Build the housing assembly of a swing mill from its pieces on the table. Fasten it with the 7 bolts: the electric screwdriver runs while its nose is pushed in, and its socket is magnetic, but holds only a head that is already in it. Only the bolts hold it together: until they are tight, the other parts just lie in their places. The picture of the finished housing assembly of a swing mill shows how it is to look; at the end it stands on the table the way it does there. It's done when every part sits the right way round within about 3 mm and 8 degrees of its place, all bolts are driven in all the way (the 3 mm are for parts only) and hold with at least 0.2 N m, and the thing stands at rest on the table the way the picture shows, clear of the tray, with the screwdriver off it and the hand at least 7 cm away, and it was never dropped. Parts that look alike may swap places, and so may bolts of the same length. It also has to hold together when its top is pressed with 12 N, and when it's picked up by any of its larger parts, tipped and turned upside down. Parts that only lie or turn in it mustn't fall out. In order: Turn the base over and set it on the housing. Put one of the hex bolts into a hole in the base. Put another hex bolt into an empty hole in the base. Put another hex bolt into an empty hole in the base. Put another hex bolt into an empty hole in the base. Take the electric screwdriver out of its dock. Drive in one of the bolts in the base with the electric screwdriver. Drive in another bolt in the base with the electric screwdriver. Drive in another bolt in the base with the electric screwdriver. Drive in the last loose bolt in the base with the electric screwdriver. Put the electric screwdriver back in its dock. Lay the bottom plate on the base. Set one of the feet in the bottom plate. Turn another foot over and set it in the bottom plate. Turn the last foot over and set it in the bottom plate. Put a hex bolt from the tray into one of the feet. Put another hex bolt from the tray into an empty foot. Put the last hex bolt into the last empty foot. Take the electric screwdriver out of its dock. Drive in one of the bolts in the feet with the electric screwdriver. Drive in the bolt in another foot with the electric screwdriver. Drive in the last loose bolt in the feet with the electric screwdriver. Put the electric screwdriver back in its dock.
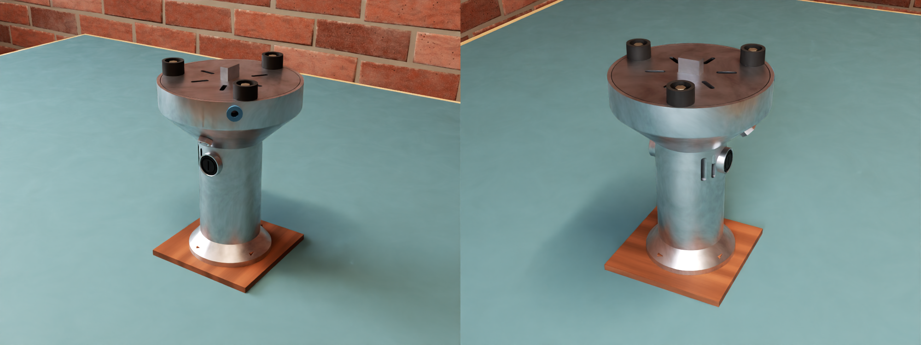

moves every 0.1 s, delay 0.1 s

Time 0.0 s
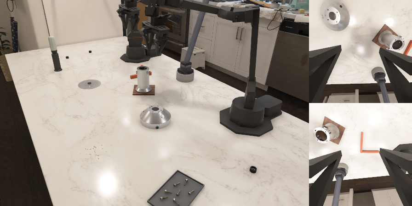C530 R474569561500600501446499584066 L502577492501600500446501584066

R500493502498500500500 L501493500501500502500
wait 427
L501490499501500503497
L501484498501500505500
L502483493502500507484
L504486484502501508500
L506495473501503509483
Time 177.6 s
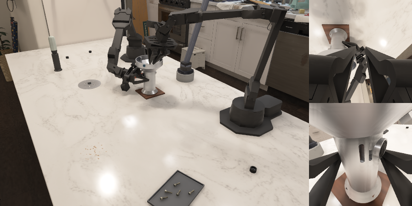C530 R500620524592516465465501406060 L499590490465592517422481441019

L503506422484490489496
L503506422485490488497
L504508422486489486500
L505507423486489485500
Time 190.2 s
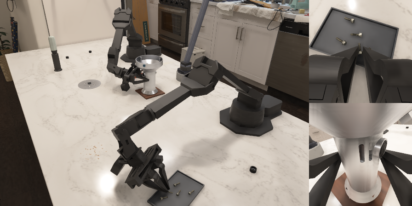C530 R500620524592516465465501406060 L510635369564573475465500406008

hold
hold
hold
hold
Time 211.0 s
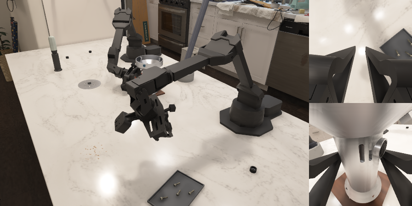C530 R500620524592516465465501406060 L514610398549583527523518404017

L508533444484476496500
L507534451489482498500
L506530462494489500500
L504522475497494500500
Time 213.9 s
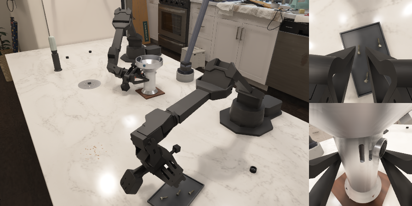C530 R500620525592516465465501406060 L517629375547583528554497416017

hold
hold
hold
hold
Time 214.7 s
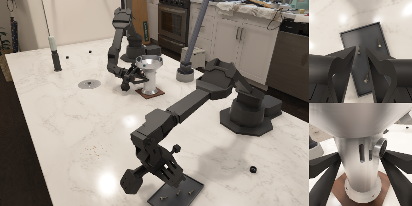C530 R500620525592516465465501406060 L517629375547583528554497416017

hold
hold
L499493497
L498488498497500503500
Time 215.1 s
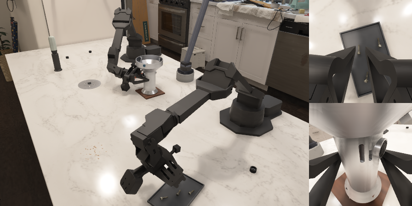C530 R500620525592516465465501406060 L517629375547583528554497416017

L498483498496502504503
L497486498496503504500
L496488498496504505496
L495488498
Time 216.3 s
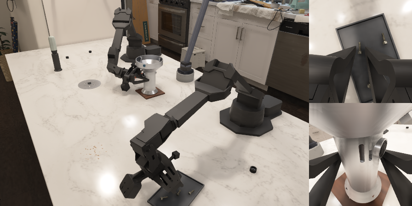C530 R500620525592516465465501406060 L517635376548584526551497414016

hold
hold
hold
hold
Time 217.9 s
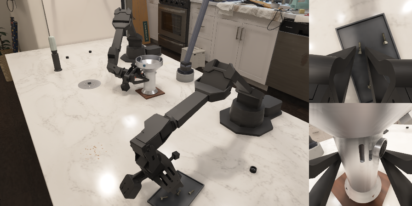C530 R500620525593516465465501406060 L517635376548584526551498414016

hold
L499498500500500501484
hold
hold
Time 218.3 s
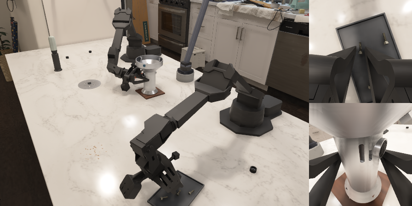C530 R500620525593516465465501406060 L517635376548584527551498414009

hold
hold
hold
hold
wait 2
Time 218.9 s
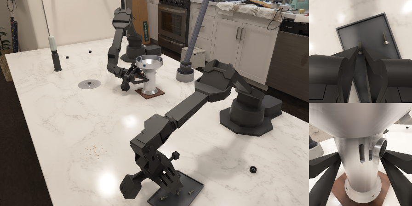C530 R500620525592516465465501406060 L517635376548584527551498414008

hold
hold
hold
hold
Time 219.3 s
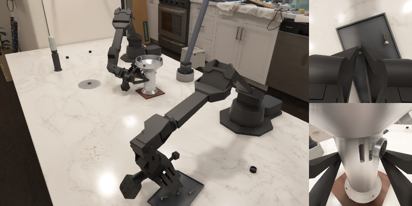C530 R500620525592516465465501406060 L517635376548584527551498414008

hold
hold
hold
hold
hold
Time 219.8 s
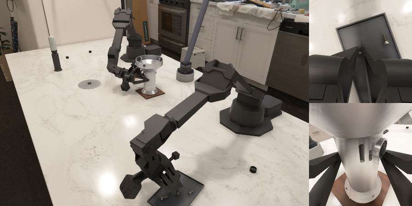C530 R500620525592516465465501406060 L517635376548584527551498414008

hold
hold
hold
hold
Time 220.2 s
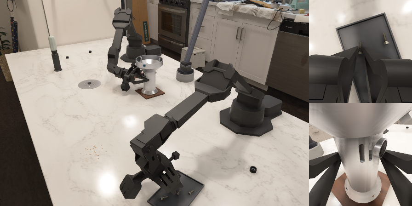C530 R500620525592516465465501406060 L517635376548584527551498414008

hold
hold
hold
hold
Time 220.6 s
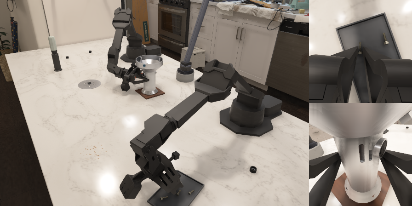C530 R500620525592516465465501406060 L517635376548584527551498414008

hold
hold
hold
hold
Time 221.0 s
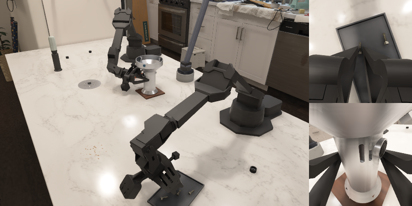C530 R500620525592516465465501406060 L517635376548584527551498414008

hold
hold
hold
hold
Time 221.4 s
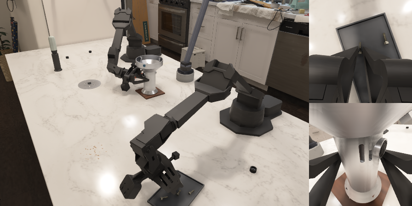C530 R500620525593516465465501406060 L517635376548584527551498414008

hold
hold
hold
hold
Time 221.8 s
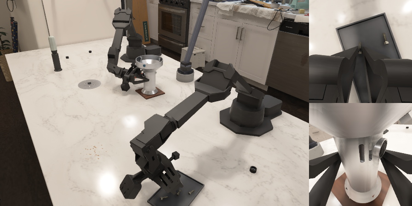C530 R500620525593516465465501406060 L517635376548584527551498414008

hold
hold
hold
hold
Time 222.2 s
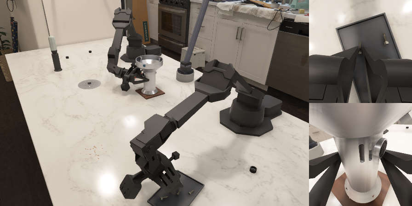C530 R500620525593516465465501406060 L517635376548584527551498414008

hold
hold
hold
L499497499500500501500
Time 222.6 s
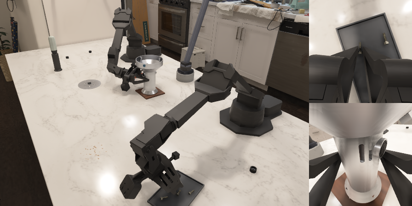C530 R500620525593516465465501406060 L517635376548584527551498414008

hold
hold
hold
hold
hold
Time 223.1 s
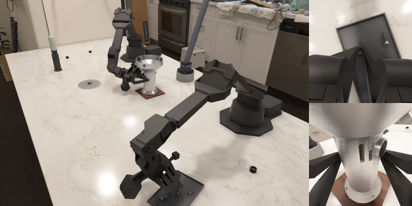C530 R500620525593516465465501406060 L517635376548584527551498414008

hold
hold
hold
hold
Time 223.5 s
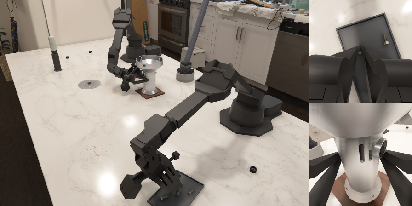C530 R500620525593516465465501406060 L517635376548584527551498414008

hold
hold
hold
hold
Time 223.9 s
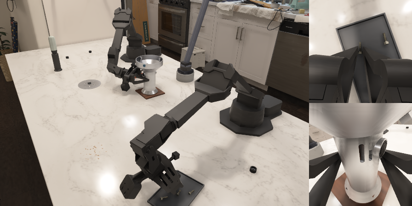C530 R500620525593516465465501406060 L517635376548584527551498414008

hold
hold
hold
hold
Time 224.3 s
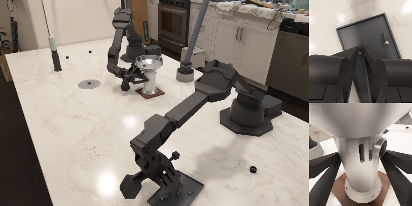C530 R500620525593516465465501406060 L517635376548584527551498414008

hold
hold
hold
hold
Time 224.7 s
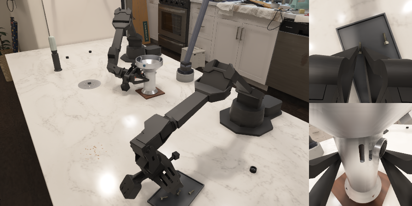C530 R500620525593516465465501406060 L517635376548584527551498414008

R501503502 L499495499
R500494500499500501500 L497483497498500503500
R499485499497500500515 L495470496496500505500
R499483498 L495461498
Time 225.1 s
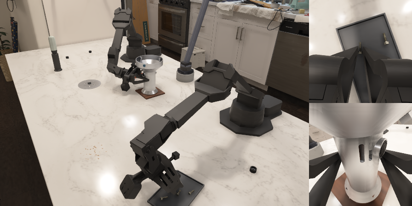C530 R500620525593516465465501406060 L517635376548584527551498414008

R498482498496500499500 L496452503496503505500
R495478500 L496443510498509506500
R489474502495500500500 L496439519501518507500
R478471505 L496441527506527507500
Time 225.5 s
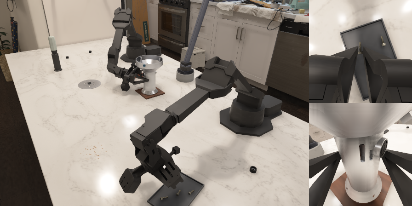C530 R500620525593516466465501406066 L517628378548584525547500412008

R467469509 L496444532509534507500
R459464511 L496448536511538506500
R456460513 L496451538512539505500
R460452513494501501500 L496454539513539505500
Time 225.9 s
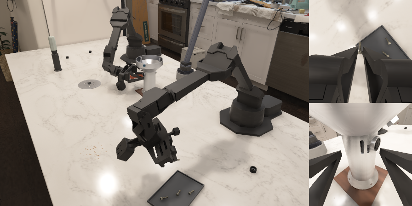C530 R491617528593516466465501406066 L516618387552583519513514402008

R464446513494501503500 L497457539513540504500
R465441514493499510500 L497460539513540504500
R461440516493498519500 L497462539513540503500
R454444520495497530500 L497463539513540503500
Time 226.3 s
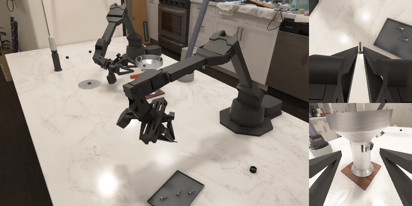C530 R481609531592518465465499406066 L515611397556582512475530408008

R447449523497496538497 L497463539514540502500
R442456526501498543500 L498464540514540502500
R438461529504500545500 L498465541514540501500
R437465530506503545500 L498466542513539501500
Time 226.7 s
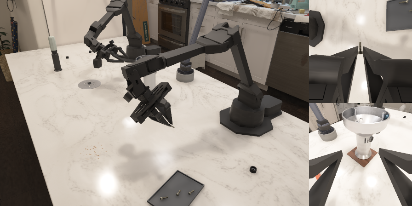C530 R464600539580553471471491405063 L514604411560580500436547439008

R438468530508505545500 L497468542513540500500
R439470530509506544500 L498470543513540500500
R440470530510508544497 L498471543513540499500
R440470531511509543507 L498471541513540498500
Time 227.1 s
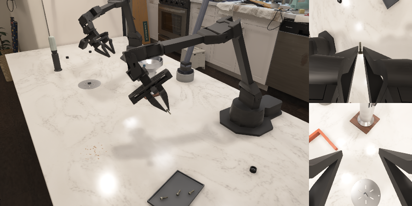C530 R447597547551583478472492404063 L513599421560579489421556474008

R440471531511511543500 L498471539513540498500
R440472530512512542500 L498472539513540497500
R439475529513512542500 L498473539512540497500
R438484530515512541500 L498474540512540496500
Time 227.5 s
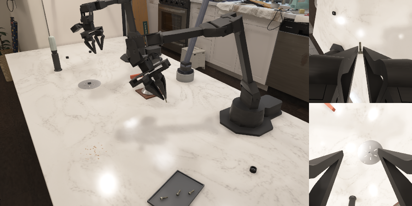C530 R428595557509599491464495407060 L511595434557579476423561520008

R438492531518511540500 L498474540512540496500
R438494532520511539503 L497475540512540495500
R438496532521511539500 L497476540511540495500
R439497533522510539496 L496475541510541495500
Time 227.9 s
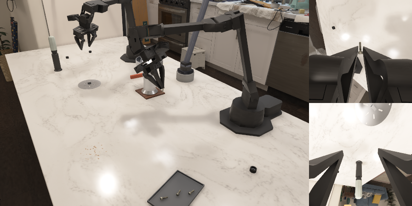C530 R409593567467594512454496411062 L510591446550579465446561559008

R439496535522509539500 L495473542510541495500
R440496535523507538500 L494473543510541495500
R440496535524506538500 L494474543510540494500
R439496535524504536500 L493481543509540492500
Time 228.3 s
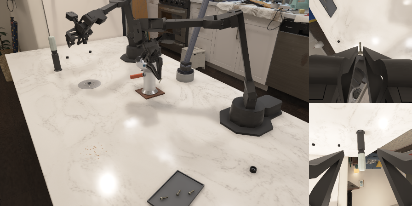C530 R390593577437568538446496416058 L508588458541579454485556582008

R440496535523504533500 L491487543508540489500
R443497532517506525500 L491490544507540488500
R449498529510508516500 L491492544506540487500
R462498522504507509500 L491492545505540487500
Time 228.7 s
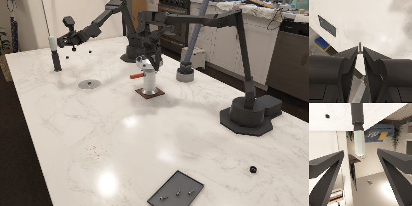C530 R372593587421531553443496418058 L505585471529579446530546584008

R474495514501506505500 L492490545505540487500
R485494507 L492491546504540487500
R492493502 L493492547504539487500
L493494548503539486500
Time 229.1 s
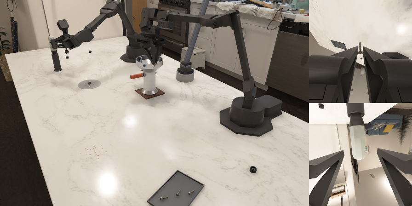C530 R363595593423524560438497422058 L503584485517579441570533564008

L493496549502539486500
L492499549501539485500
L492502549500539485500
L492509549499535486500
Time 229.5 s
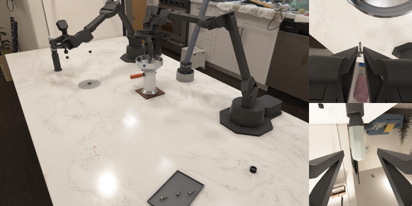C530 R362595593424524560438497422058 L500584499505579438595516528008

L492517548498530487500
L492525540497521490500
L493529529496513492500
L494524517496506496500
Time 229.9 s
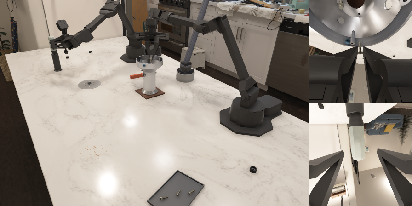C530 R362595593424524560438497422058 L498591515496577436600498492008

L496516509497503498500
L498506505499501500500
hold
hold
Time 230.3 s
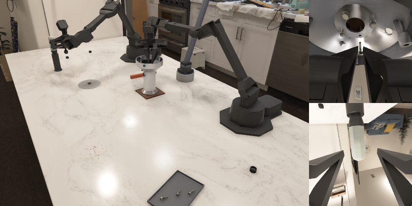C530 R362595593424524560438497422058 L497598518497574433599493489008

hold
hold
hold
hold
hold
hold
hold
hold
hold
R498492500499500502500 L499494501
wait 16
L499494501
hold
hold
hold
hold
hold
hold
hold
hold
hold
L499496500500500501500
L499499498499500501500
L499502496498501500500
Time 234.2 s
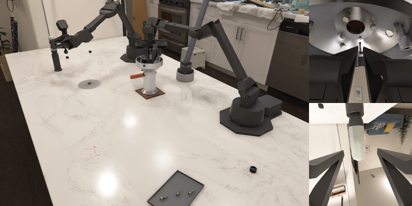C530 R362595593424524560438497422058 L497598518497574433599493489008

L499504496
L499505496498501500500
L499503498
L499502498
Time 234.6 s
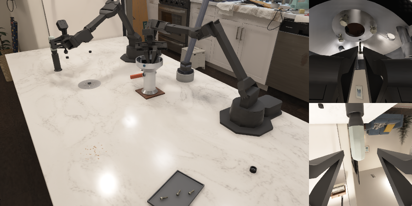C530 R362595593424524560438497422058 L497600517498573432599492488008

L499501499
L500501499500500500500
L500501500
hold
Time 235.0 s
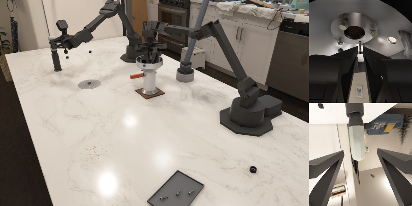C530 R362595593424524560438497422058 L497602517498573431599491488008

L499499500
L498498500
L498498499500500501500
hold
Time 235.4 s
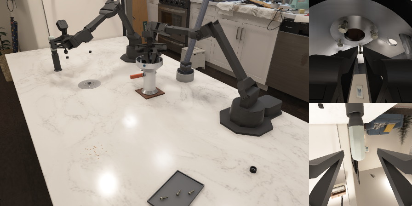C530 R362595593424524560438497422058 L497603517498572431599491488008

L499496498499500501500
L500496498
L501496499500500500500
L501495500
